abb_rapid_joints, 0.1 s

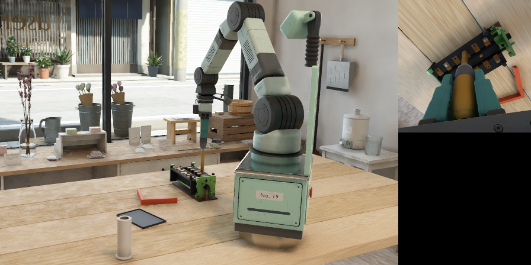R joints 51 32 4 106 -3 42 -63, 317 -378 229, 0 0 -100, -30 95 0, 30. Camera -153 1513 623, 25 -95 -20, -97 -26 3
MoveAbsJ [51.1,32.4,4.3,105.8,-3.0,42.0,-62.8], vmax, fine, tool0;
g_MoveTo 29.9;

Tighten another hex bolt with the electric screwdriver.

MoveAbsJ [50.8,32.7,4.1,105.9,-3.2,41.6,-62.5], vmax, fine, tool0;
g_MoveTo 19.9;
